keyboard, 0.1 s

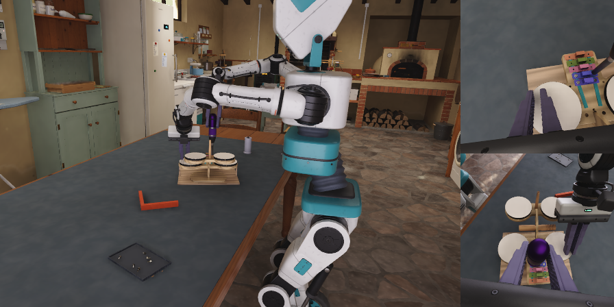R -68 319 1470, -6 80 -60, -100 -1 9, 35. L -187 457 1426, -5 86 50, 99 0 10, 13. Base. Camera 1311, 1 29 96, 100 -4 0

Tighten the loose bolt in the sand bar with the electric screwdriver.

R> x10
